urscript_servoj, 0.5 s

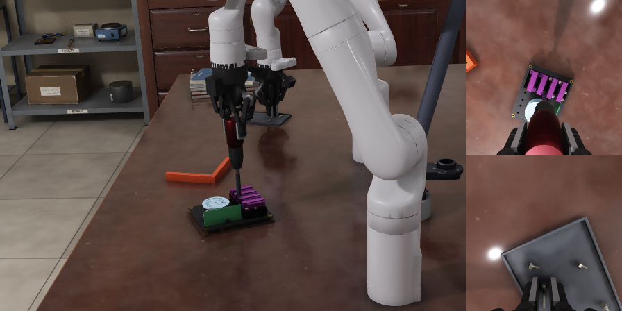R joints -70 45 -28 106 34 37 159, 334 -676 788, 0 0 -100, 68 73 0, 11. L joints 25 27 -31 93 14 63 -104, 369 3 975, -1 -2 -100, -71 71 -1, 38. Camera 175 1571 1524, 12 -92 -36, -99 -10 -7
servoj([-1.2282, 0.7864, -0.4920, 1.8548, 0.5871, 0.6472, 2.7678]) # right
rq_move(222) # right
servoj([0.4314, 0.4757, -0.5418, 1.6275, 0.2474, 1.1011, -1.8178]) # left
rq_move(143) # left

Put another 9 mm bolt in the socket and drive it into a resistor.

servoj([-1.2276, 0.7885, -0.4913, 1.8543, 0.5875, 0.6469, 2.7676]) # right
rq_move(221) # right
servoj([0.4332, 0.4774, -0.5397, 1.6360, 0.2516, 1.0899, -1.8218]) # left
rq_move(172) # left
